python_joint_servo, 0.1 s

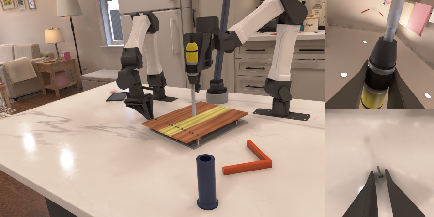R joints 19 6 126 46 82 109, 317 -143 13, -1 14 -99, 100 0 -1, 16. L joints 40 -9 130 -32 147 1, 450 161 253, 96 29 1, -29 96 -3, 31. Camera 1110 585 411, -73 -60 -32, -61 79 -10
right.servo_j([0.333, 0.104, 2.194, 0.803, 1.435, 1.906])
right.gripper.move(0.016)
left.servo_j([0.692, -0.161, 2.263, -0.551, 2.559, 0.017])
left.gripper.move(0.031)

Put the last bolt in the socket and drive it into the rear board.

right.servo_j([0.343, 0.100, 2.173, 0.835, 1.456, 1.919])
right.gripper.move(0.013)
left.gripper.move(0.026)
